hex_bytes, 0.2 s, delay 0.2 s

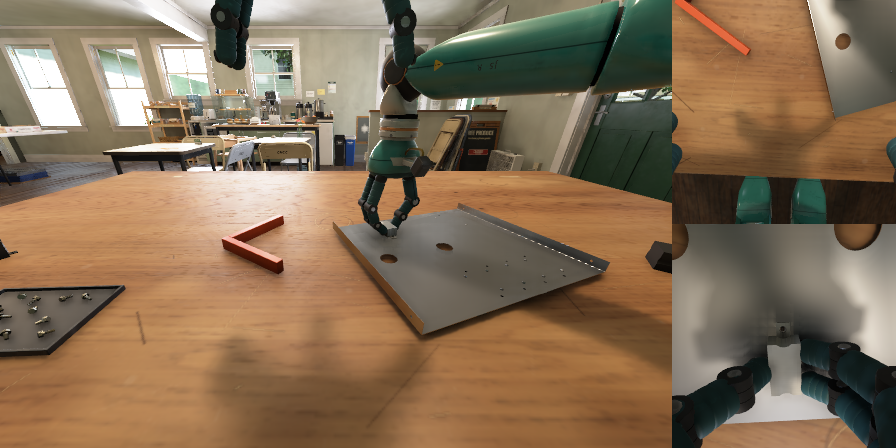R 96 179 405, -2 100 0, -94 -2 -34, 15, tips 0 -15 145, 12 16 146, -12 16 146. L -16 -54 248, 0 100 0, 100 0 0, 126, tips 0 75 145, 12 -74 147, -12 -74 147. Base. Head 0 24. Camera 206, 0 41 91, 100 0 0

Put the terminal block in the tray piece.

80080080B800800800FFF800800800800800800800800800800800800800800800000800800800800800800800800800800800800800800
